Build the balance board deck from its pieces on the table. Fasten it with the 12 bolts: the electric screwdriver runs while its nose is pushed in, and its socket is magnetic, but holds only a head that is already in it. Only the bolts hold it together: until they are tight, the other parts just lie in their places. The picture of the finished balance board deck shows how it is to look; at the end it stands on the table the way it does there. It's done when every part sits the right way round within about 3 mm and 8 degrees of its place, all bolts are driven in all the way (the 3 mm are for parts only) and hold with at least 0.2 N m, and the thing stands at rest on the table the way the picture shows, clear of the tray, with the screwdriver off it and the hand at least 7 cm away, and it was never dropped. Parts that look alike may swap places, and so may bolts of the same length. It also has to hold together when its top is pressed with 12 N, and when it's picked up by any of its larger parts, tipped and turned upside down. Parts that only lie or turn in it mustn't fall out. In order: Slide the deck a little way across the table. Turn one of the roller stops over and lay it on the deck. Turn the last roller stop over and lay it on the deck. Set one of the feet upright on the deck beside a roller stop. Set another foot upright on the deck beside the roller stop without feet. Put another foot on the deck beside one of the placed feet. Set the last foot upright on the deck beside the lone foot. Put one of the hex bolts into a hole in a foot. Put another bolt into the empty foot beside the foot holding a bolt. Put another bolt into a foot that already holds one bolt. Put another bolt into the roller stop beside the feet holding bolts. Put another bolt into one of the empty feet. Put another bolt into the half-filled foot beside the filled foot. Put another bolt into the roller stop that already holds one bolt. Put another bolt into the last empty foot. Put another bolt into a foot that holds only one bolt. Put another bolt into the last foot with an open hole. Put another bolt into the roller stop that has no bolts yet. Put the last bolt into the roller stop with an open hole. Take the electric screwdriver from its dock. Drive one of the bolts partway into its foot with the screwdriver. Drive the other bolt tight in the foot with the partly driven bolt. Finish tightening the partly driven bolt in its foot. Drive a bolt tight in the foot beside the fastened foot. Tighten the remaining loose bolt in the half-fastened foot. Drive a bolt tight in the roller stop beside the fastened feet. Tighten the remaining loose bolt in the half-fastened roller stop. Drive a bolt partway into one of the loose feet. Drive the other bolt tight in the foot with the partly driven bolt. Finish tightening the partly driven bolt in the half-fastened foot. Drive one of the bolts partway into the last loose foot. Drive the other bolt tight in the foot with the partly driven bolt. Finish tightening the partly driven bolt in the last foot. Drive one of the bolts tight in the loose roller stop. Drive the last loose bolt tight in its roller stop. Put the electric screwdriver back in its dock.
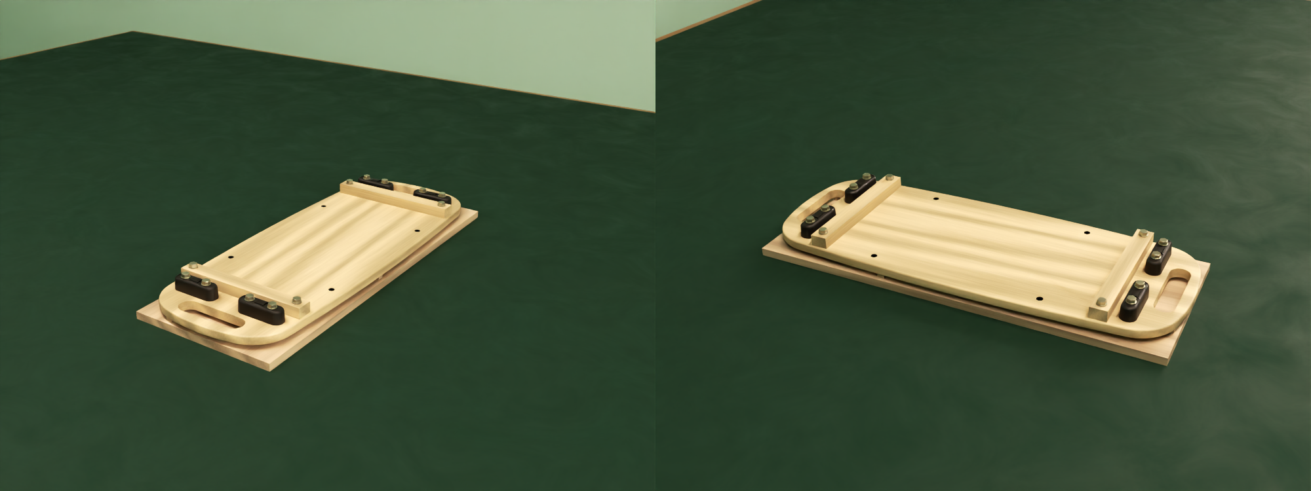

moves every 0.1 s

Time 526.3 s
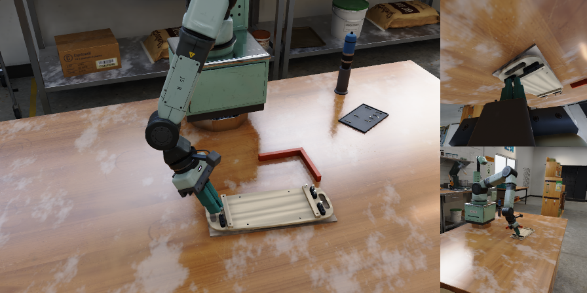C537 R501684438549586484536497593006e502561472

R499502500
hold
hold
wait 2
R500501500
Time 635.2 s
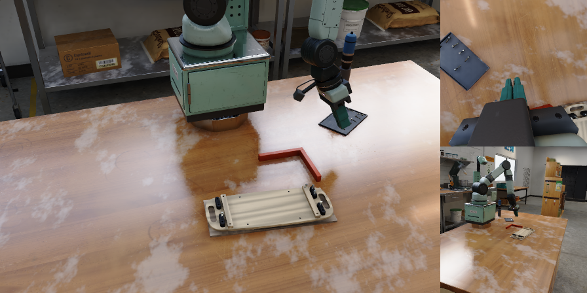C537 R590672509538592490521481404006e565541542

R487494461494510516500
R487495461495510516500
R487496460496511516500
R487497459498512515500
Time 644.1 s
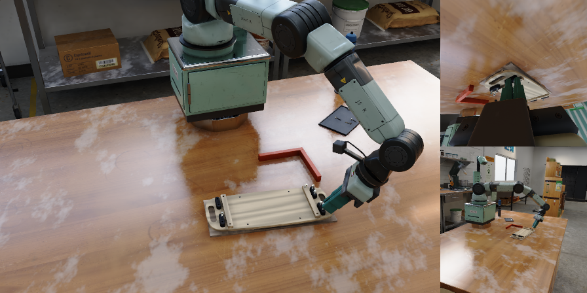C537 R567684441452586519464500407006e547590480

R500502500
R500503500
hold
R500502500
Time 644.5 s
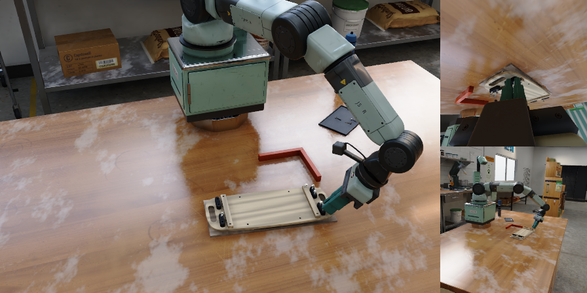C537 R567685441452586519464500407006e547590480

R500502500
R500502500
R500502500
R500502500
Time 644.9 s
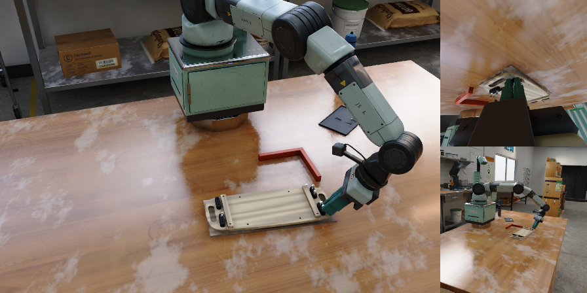C537 R567686441452586519464500407006e547591480

R500503500
hold
R500502500
R500502500
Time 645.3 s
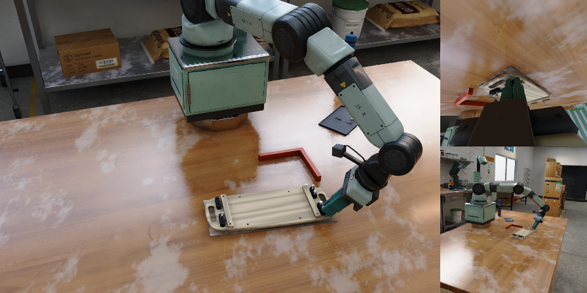C537 R567687441452586519464500407006e547592480

R500503500
R500503500
hold
hold
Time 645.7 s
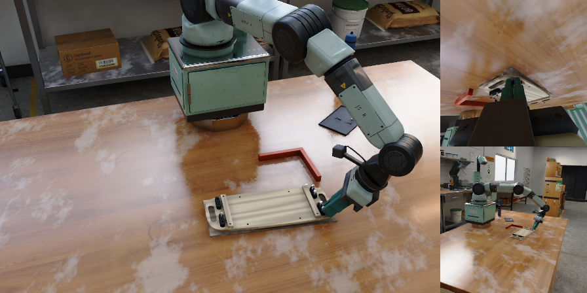C537 R567687441452586519464500407006e547593480

R499502500
hold
hold
hold
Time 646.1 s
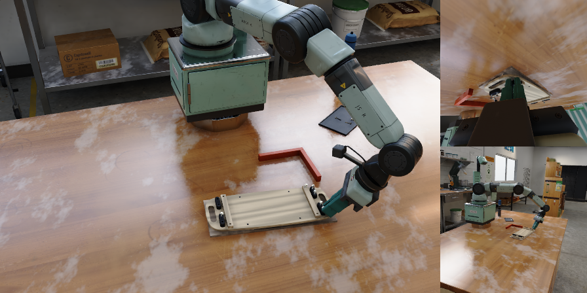C537 R567687441452586519464500407006e547593480

hold
hold
hold
hold
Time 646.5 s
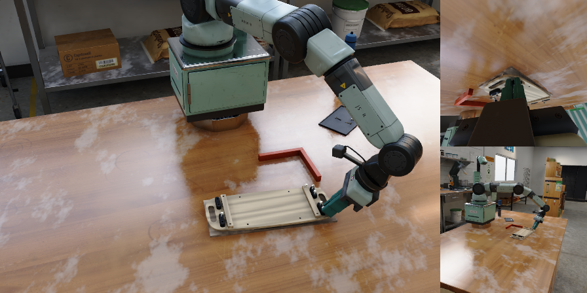C537 R567687441452586519464500407006e547593480

Re508500505
Re508500505
Re508500506
Re508500506
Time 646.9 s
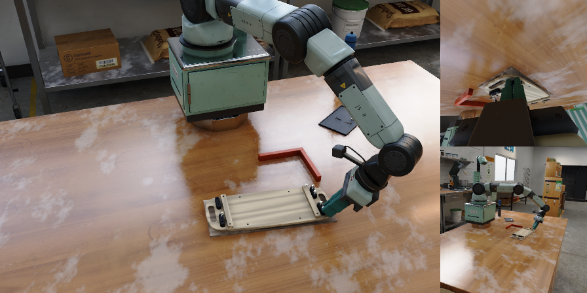C537 R567687441452586519464500407006e547593480

Re508500506
Re508500506
Re508500506
Re508500506
Re508500506
Re508500506
Re508500506
R500502500e508501506
hold
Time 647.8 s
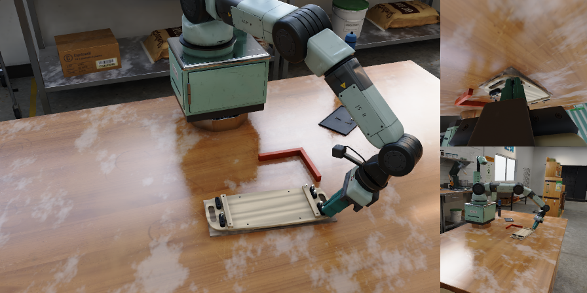C537 R567687441452586519464500407006e548593481

R501502501500500500500
hold
R500501501
R500501500
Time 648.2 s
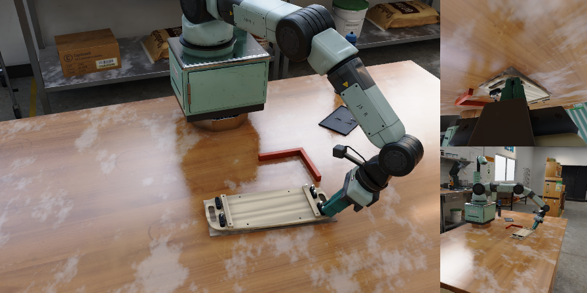C537 R567687441452586519464500407006e549593482

hold
hold
hold
R500500499500500500511
hold
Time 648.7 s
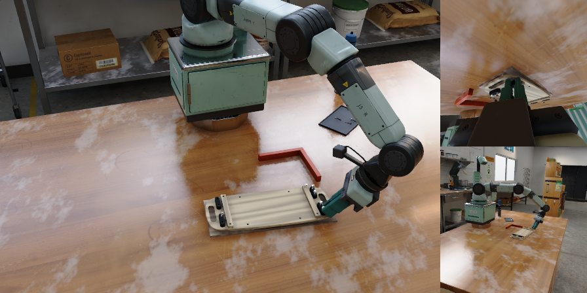C537 R567687441452585519464500407016e549593481

hold
R500500500
hold
hold
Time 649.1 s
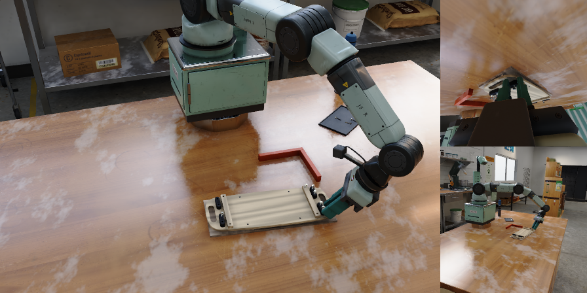C537 R567687441452586519464500407017e549593481

hold
hold
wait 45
R500497500
R501494502500500499500
